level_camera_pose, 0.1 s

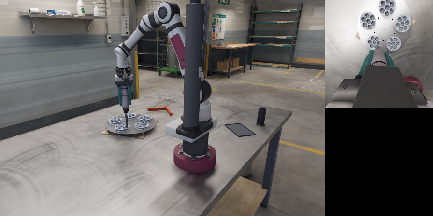R -180 337 1056, -2 99 13, 98 0 18, 33. Camera 510, 0 33 94, 100 1 0
R455584514498599513598500518033

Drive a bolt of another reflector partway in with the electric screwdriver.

R455585514498599514598499518001
